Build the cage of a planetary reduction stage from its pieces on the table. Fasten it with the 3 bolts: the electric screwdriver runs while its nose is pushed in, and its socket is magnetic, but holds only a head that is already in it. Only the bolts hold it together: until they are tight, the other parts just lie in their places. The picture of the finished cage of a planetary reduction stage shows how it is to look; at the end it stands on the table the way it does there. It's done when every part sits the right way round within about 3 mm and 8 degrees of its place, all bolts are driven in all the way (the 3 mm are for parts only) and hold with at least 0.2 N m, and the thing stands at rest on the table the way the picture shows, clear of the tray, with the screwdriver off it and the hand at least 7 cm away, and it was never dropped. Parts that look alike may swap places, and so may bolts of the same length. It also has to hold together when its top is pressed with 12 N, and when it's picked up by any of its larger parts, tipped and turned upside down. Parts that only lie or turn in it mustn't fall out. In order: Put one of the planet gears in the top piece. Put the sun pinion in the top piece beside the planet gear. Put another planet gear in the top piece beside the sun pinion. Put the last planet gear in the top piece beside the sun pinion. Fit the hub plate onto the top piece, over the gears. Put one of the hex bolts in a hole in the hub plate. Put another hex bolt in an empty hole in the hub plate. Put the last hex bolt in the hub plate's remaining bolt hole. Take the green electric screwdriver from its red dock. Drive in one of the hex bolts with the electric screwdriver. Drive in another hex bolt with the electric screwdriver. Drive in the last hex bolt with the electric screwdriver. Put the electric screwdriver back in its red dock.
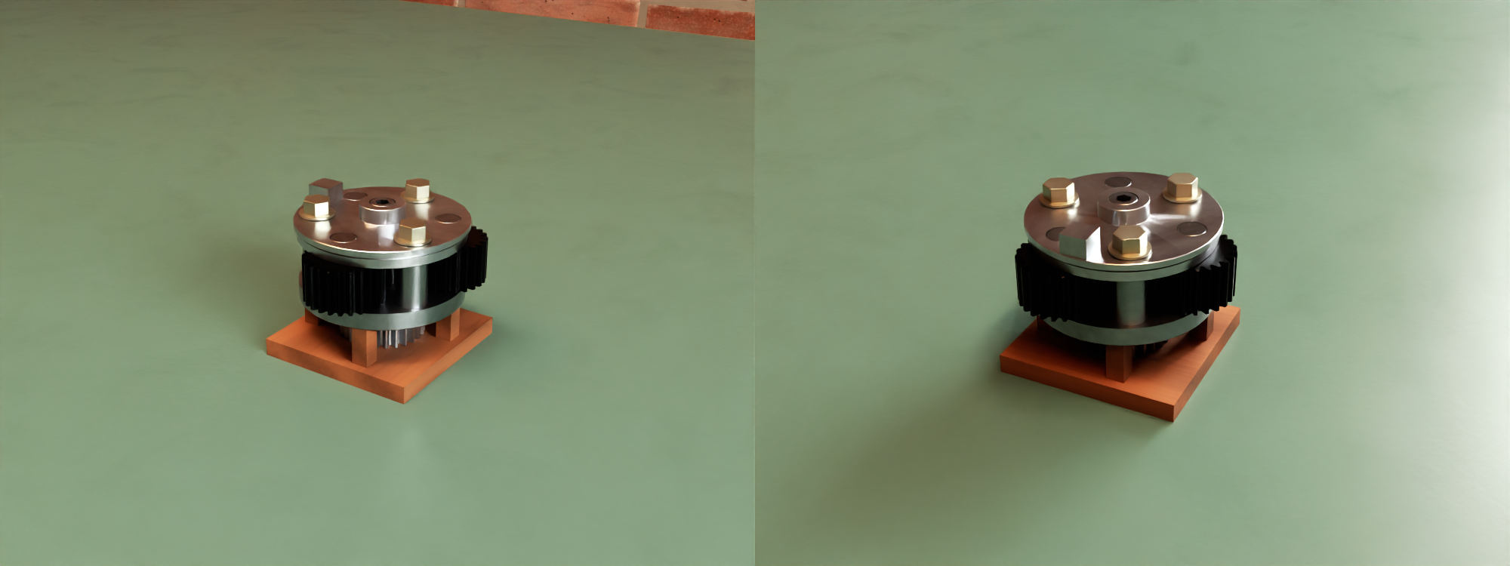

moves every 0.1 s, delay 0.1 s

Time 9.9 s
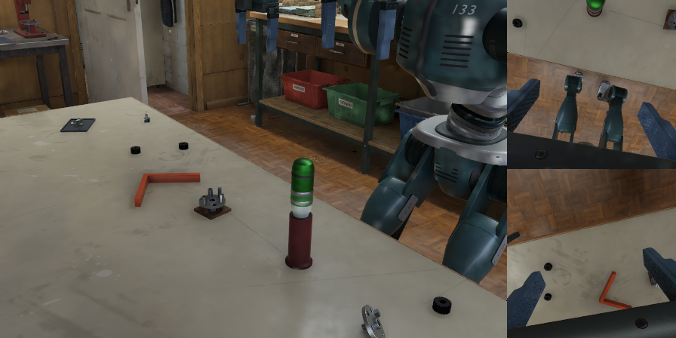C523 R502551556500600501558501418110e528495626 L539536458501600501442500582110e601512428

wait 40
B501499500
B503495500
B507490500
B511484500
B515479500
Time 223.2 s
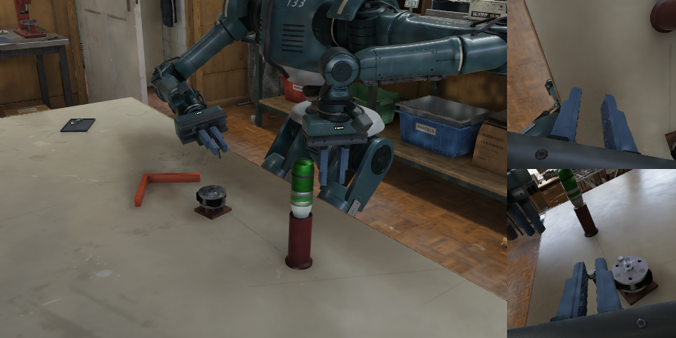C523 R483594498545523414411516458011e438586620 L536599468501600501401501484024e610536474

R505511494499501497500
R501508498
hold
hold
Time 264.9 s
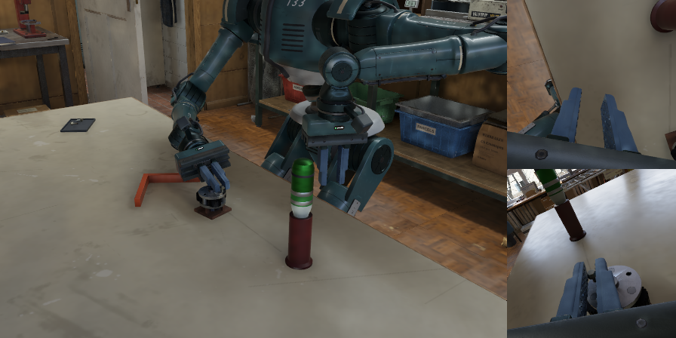C523 R484608482544519412410515458011e453596605 L536599468501600501401501484024e610536474

hold
hold
hold
R497500500
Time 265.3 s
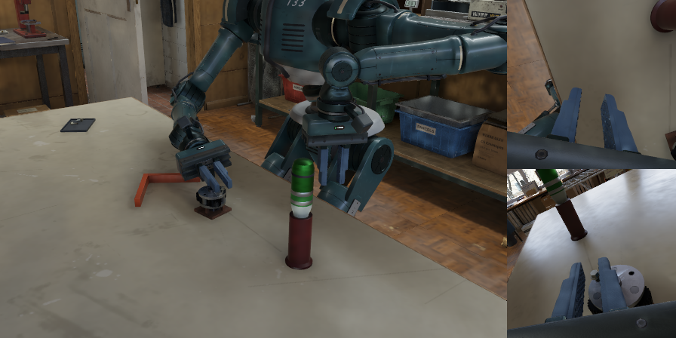C523 R484608482545520413411515458017e453596605 L536599468501600501401501484024e610536474

R496498502
R495495505
R494490510
R492485514501500500500
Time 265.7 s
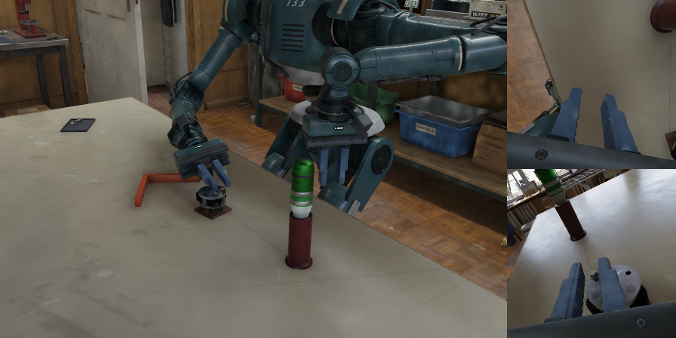C523 R483606484544520413410515458018e450595608 L536599468501600501401501484024e610536474

R487484520503500499500
R480487526506501498500
R474493532510502498512
R469497536513502498500
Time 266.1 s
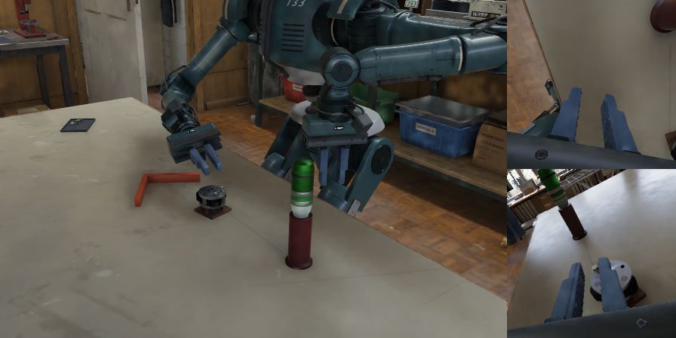C523 R477601492544524413410519460018e444591614 L536599468501600501401501484024e610536474

R465501538514502497500
R463502539514503497500
R463502539515504497500
R463502540515504498500
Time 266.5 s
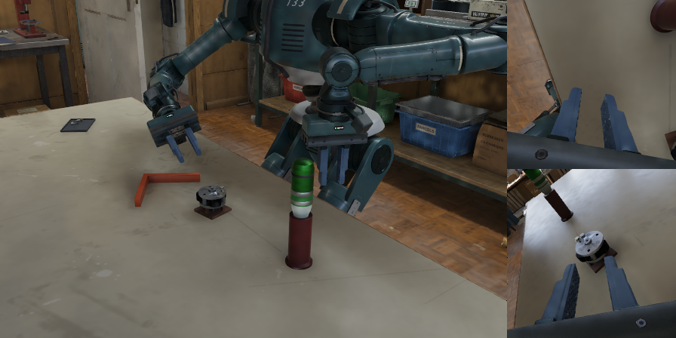C523 R463600508541539418410529468030e435583628 L536599468501600501401501484024e610536474

R463502539515504498500
R463502539515505498500
R464502539515505498500
R464502539514505498500
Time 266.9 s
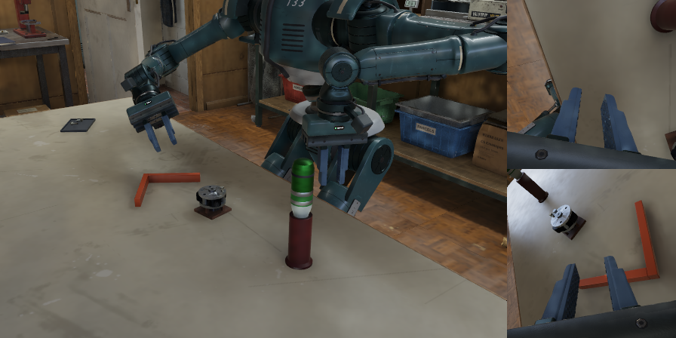C523 R446601528537557426409539485030e430572645 L536599468501600501401501484024e610536474

R463502540514506498500
R463503540514506499500
R463503540515507500500
R462502540515507500500
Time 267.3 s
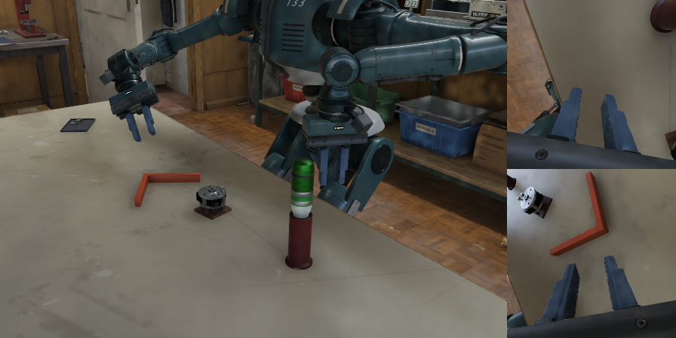C523 R432602543533568435409543499030e429566653 L536599468501600501401501484024e610536474

R462503541514507500500
R463503541513508500500
R463502540513508500500
R462501540514508501500
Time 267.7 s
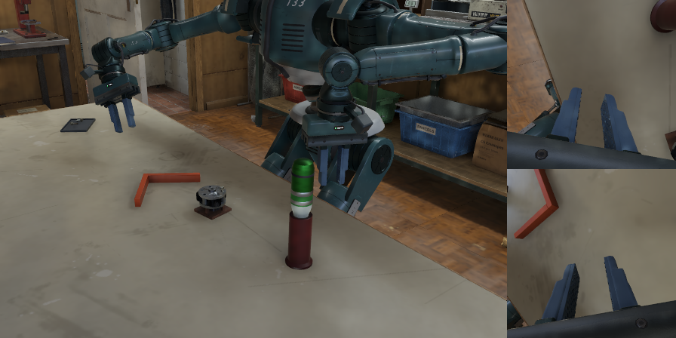C523 R416603561526581447411541518030e429559660 L536599468501600501401501484024e610536474

R462503541514508501500
R462503542513509502500
R462504542513509502500e500488506
R462505542513509502500
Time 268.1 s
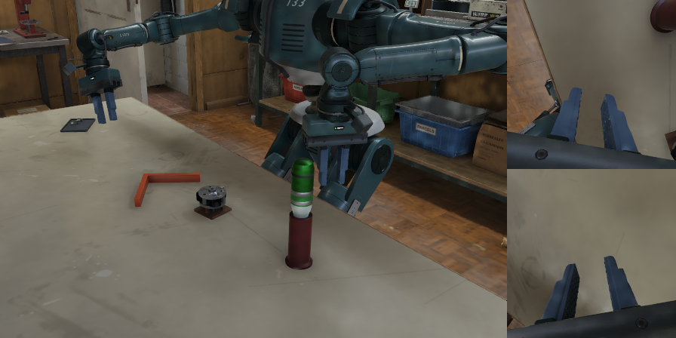C523 R398604581519591462414534539030e430553664 L536599468501600501401501484024e610536474

R462506541513509503500
R462508540512509503500
R462509541512510504500
R463509541512510504500
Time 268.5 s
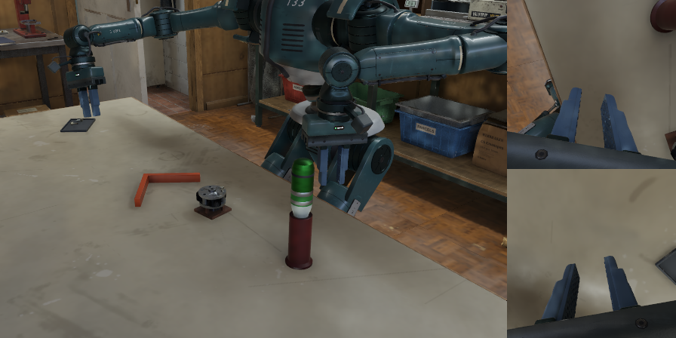C523 R384607597513596476419524554030e429552664 L536599468501600501401501484024e610536474

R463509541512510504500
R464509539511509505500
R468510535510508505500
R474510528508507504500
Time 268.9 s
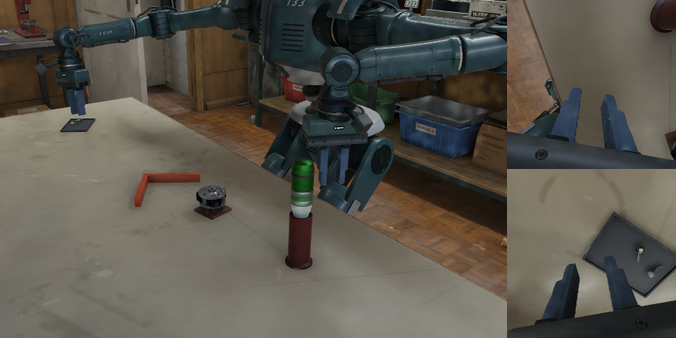C523 R369610614505599491427510568030e428551662 L536599468501600501401501484024e610536474

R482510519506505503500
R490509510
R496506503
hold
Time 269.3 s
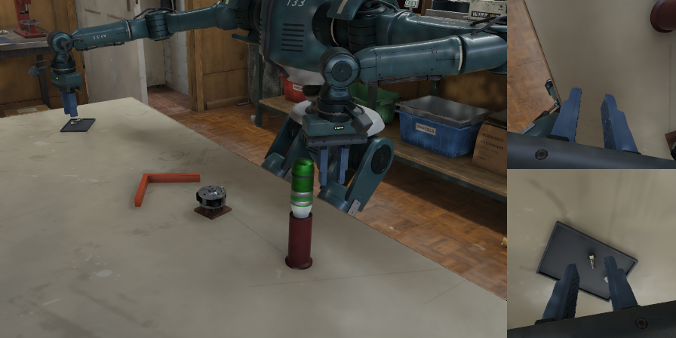C523 R361614624501600500432501573030e427552658 L536599468501600501401501484024e610536474

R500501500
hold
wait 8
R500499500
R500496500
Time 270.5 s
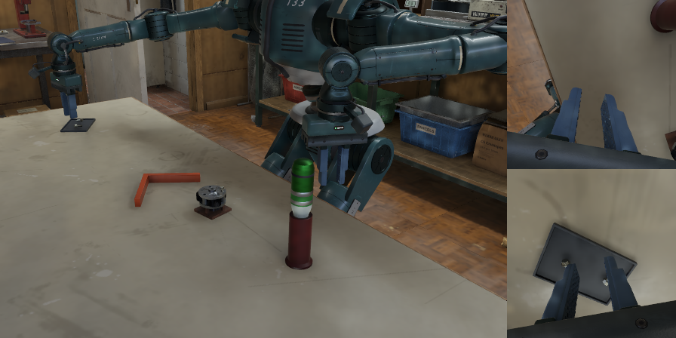C523 R360615624501600500432501573030e427552658 L536599468501600501401501484024e610536474

R500491499
R500484498
R501480497
R502477495
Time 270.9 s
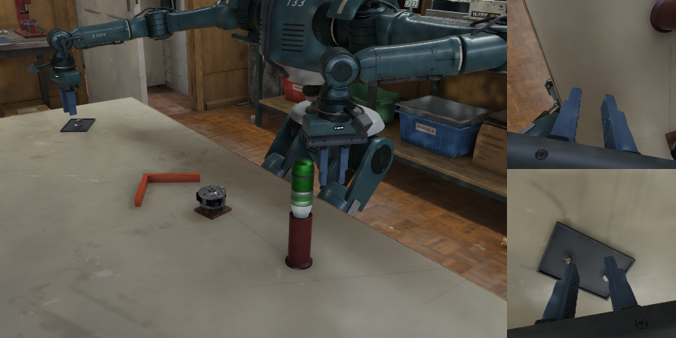C523 R361612623501600500432501573030e427551659 L536599468501600501401501484024e610536474

R502480493501500500540
R502485493500500500540
R502492495500500500540
R501496498500500500540
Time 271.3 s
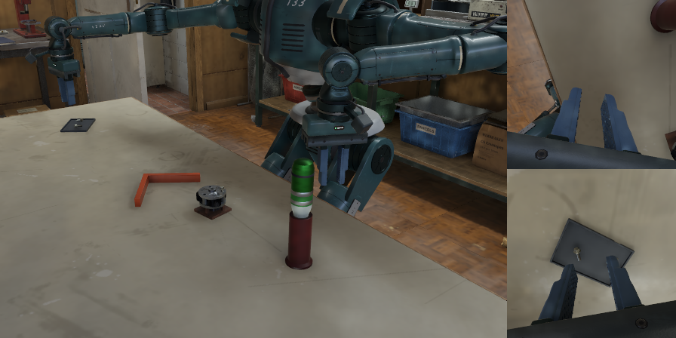C523 R362603621501600500432501573043e426548659 L536599468501600501401501484024e610536474

R500499499500500500540
R500500499500500500540
R500500500500500500535
hold
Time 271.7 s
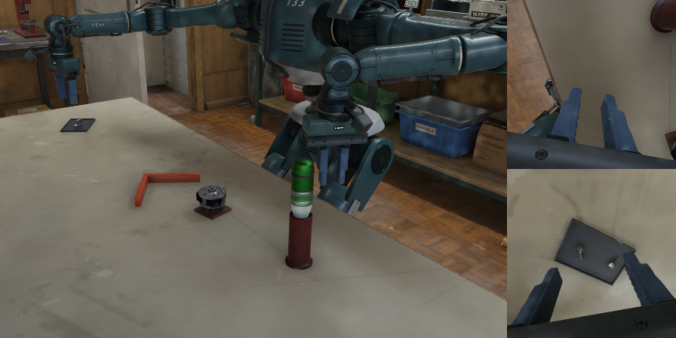C523 R362602620500600500432500573079e426548659 L536599468501600501401501484024e610536474

hold
hold
hold
hold
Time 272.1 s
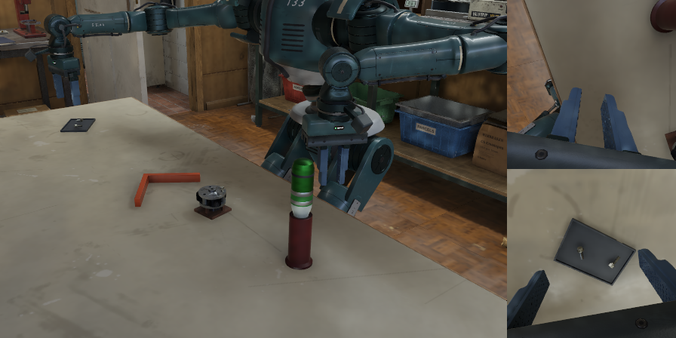C523 R362602620500600500432500573100e426548659 L536599468501600501401501484024e610536474

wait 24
R500500500500500500495
R501503499500501500500
R503507498500502500500
R505512497500503500495
R506518496500505500500
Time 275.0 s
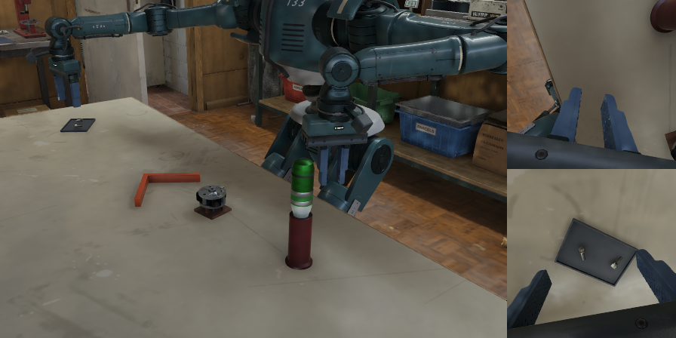C523 R362604620500600500434500575091e426548659 L536599468501600501401501484024e610536474

R506521495500505500495
R506522495500505500500
R505517496500503500495
R503511498500502500500
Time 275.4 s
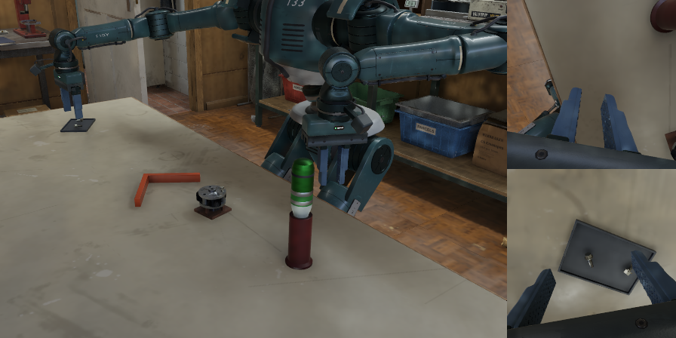C523 R365614618500600500439500579080e427552659 L536599468501600501401501484024e610536474

R501505499500501500495
R500502500
R500501500500500500495
hold
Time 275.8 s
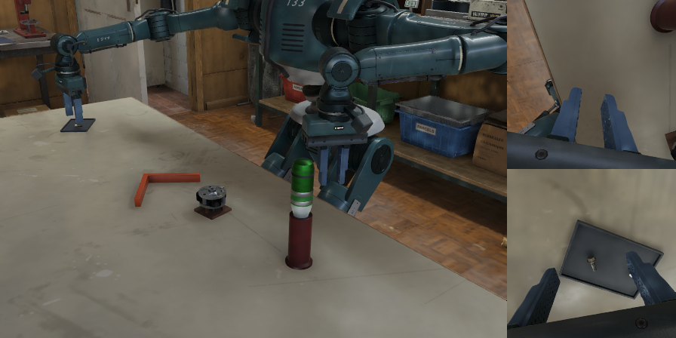C523 R365615618500600500440500580070e427553659 L536599468501600501401501484024e610536474

R500500500500500500495
hold
R500499500500500500495
hold
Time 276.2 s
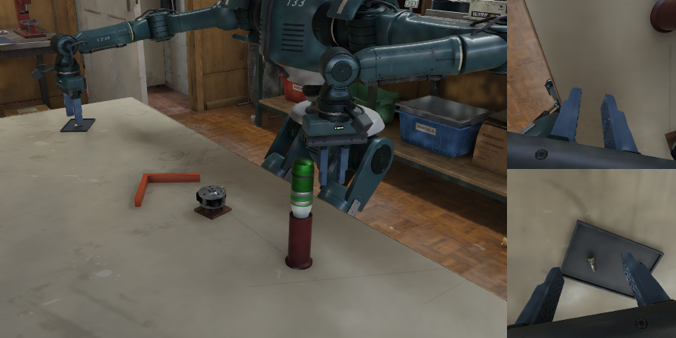C523 R365615617500600500440500580060e427553659 L536599468501600501401501484024e610536474

R499500500500500500495
hold
R500500500500500500495
hold
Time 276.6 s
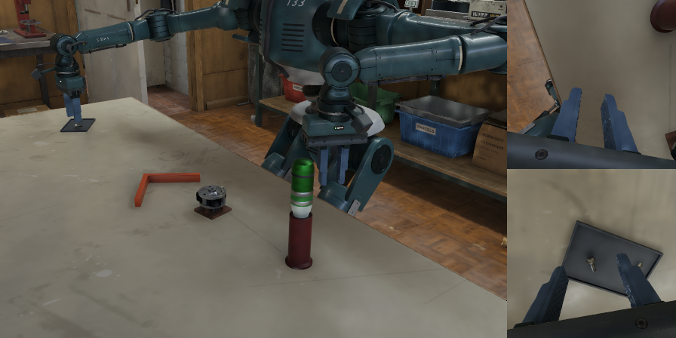C523 R365615618500600500440500580050e427553659 L536599468501600501401501484024e610536474

R500501500500499500495
R499503499
R499506498500499500495
R499508499500498500500
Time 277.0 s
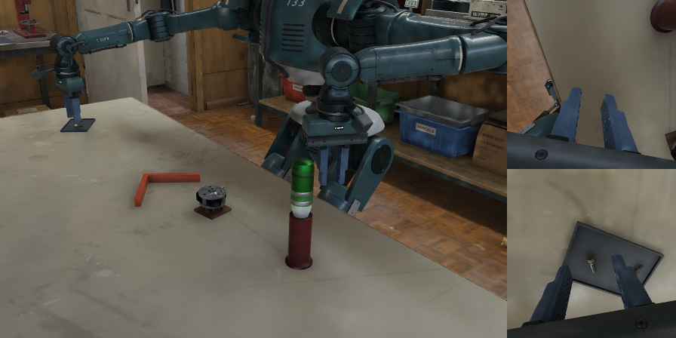C523 R365616617500600500439500579040e427553658 L536599468501600501401501484024e610536474

R499508499500498500495
R499506500
R499504500500500500495
hold
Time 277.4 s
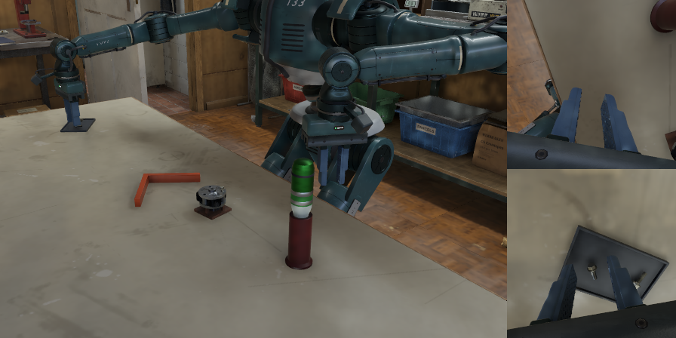C523 R365619617501600500438500578030e427554658 L536599468501600501401501484024e610536474

R500500499500500500495
hold
R500500500500500500495
hold
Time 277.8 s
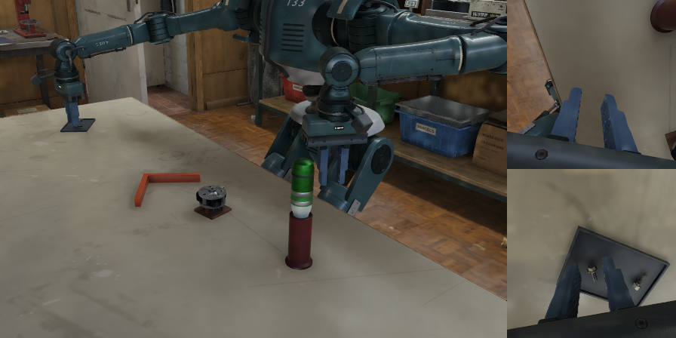C523 R365619617501600500438500578021e427554657 L536599468501600501401501484024e610536474

R500501500500500500497
R500503500
R500505500
R500505500
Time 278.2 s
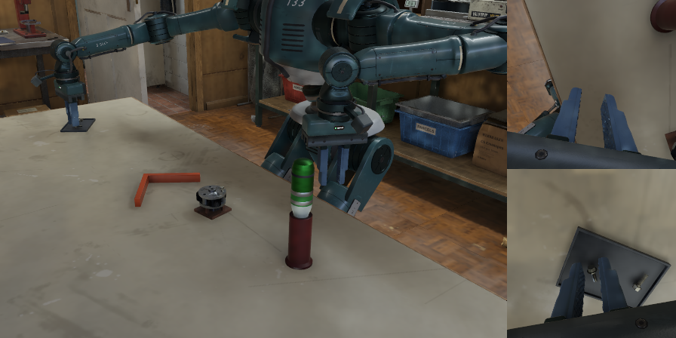C523 R364620617501600500438500578018e427554657 L536599468501600501401501484024e610536474

R500504500
R501505500
R501505500
R500505500
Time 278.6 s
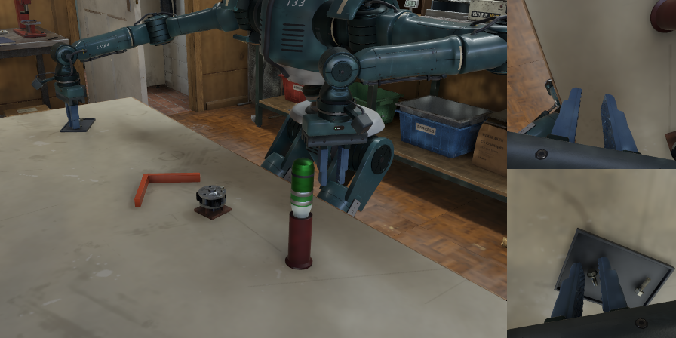C523 R365622617501600500438500578018e427555657 L536599468501600501401501484024e610536474

hold
R500500500
hold
hold
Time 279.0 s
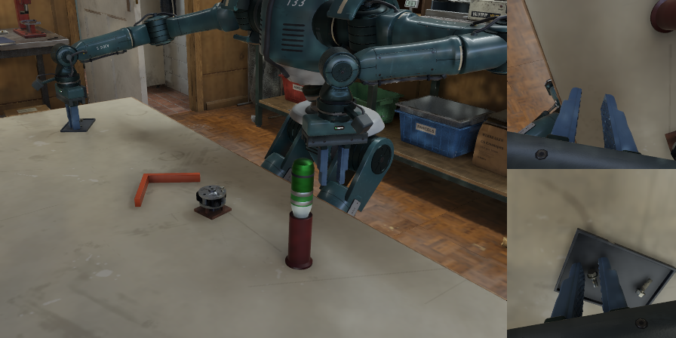C523 R365622617501600500438500578018e427555657 L536599468501600501401501484024e610536474

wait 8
R500500500500500500495
hold
hold
R500500500500500500496
hold
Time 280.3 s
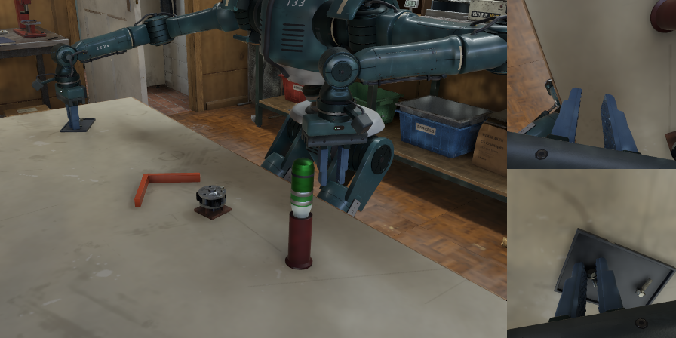C523 R365622617501600500438500578013e427555657 L536599468501600501401501484024e610536474

hold
hold
R499497500500500500497
R499493500
R502486498499499500500
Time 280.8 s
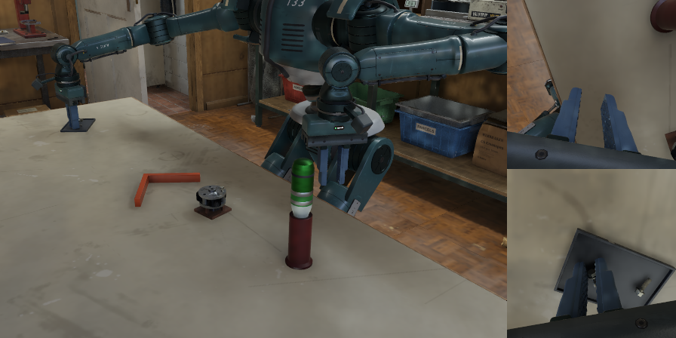C523 R365621617501600500438500578011e427555657 L536599468501600501401501484024e610536474

R506480494498498500500
R514479486496495498500
R523481477493493497500
R532485469491491496500
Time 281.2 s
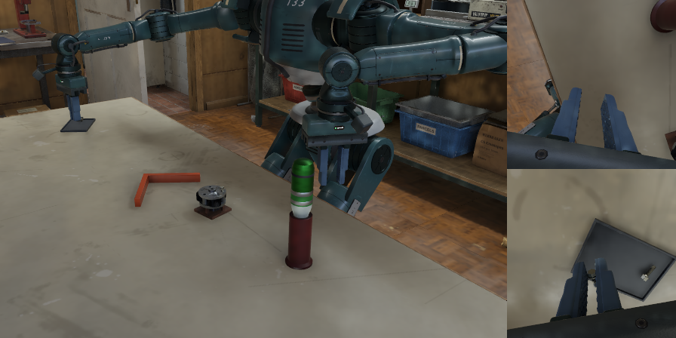C523 R370613611503600494433506574011e428552661 L536599468501600501401501484024e610536474

R538488465489489496500
R541490461488487496500
R540489461487488496500
R540489460487488496500
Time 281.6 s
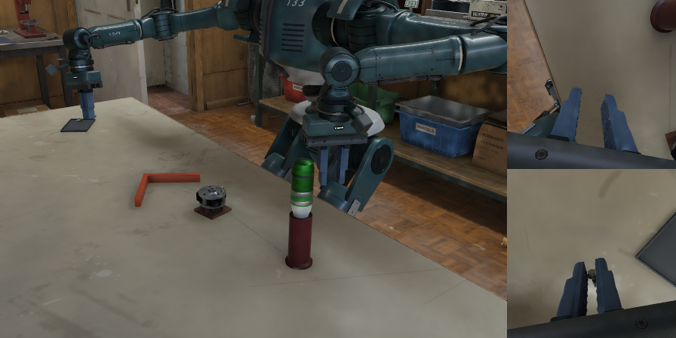C523 R385608597509598481423519561011e429553664 L536599468501600501401501484024e610536474

R541489460486488497500
R542492460486488498500
R541494461486488498500
R541496461486489499500
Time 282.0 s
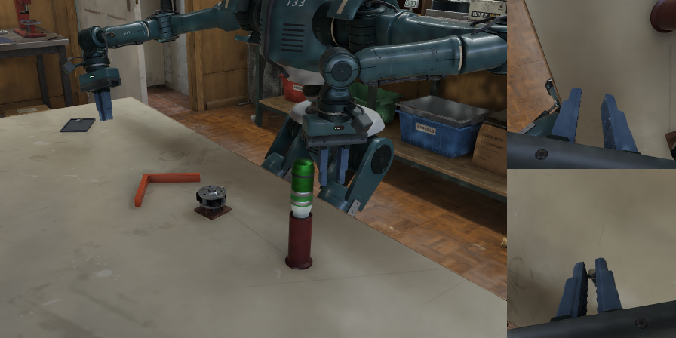C523 R402604580517592464415532541011e430554665 L536599468501600501401501484024e610536474

R541497460485489500500
R540498460485489500500e499509493
R541498460485489500500
R540497460485490501500
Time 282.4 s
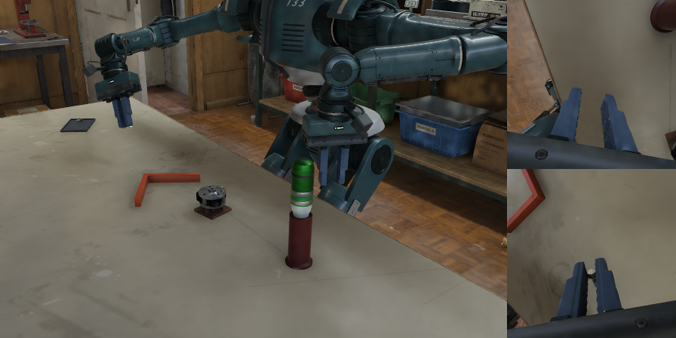C523 R419603562524582449409538519011e430558662 L536599468501600501401501484024e610536474

R540498461484491501500
R540498461484491502500
R540498462484491502500
R541498461484491503500
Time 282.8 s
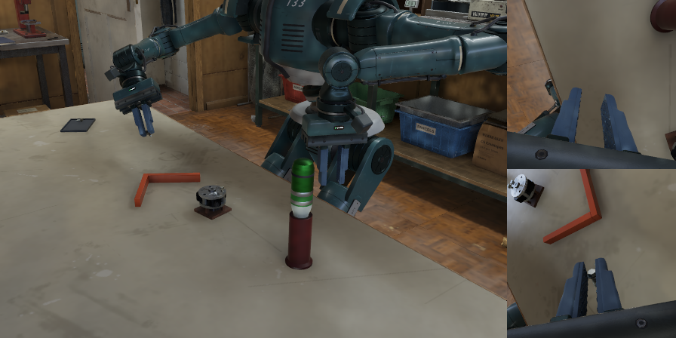C523 R436602545530570435407537497011e430565656 L536599468501600501401501484024e610536474

R541498461484492503500
R540496462484493503500
R540494462483493504500
R539493462483493504500
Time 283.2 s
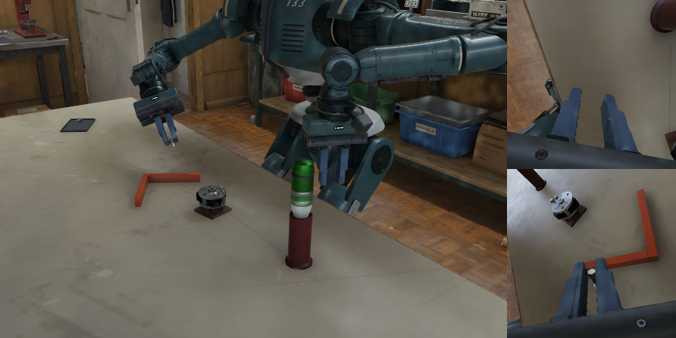C523 R456600526536553423407528476011e432577643 L536599468501600501401501484024e610536474

R540493462483494504500
R541494462483495505500e512520468
R539494463483496505500
R538496464484496505500
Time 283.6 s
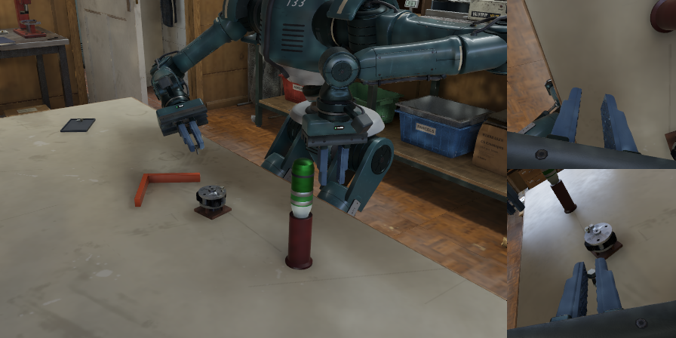C523 R473597509540535415408513463011e437586629 L536599468501600501401501484024e610536474

R536498467485497504500
R529502473488498504500
R520507481491499503500
R511510489495499502500
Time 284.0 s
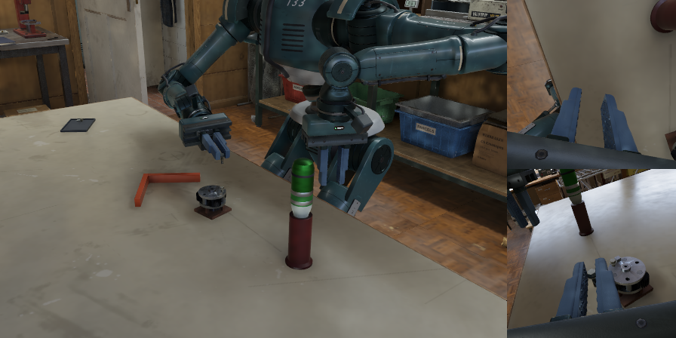C523 R485598497541521411409500458011e444592619 L536599468501600501401501484024e610536474

R504510496
R500506499
hold
hold
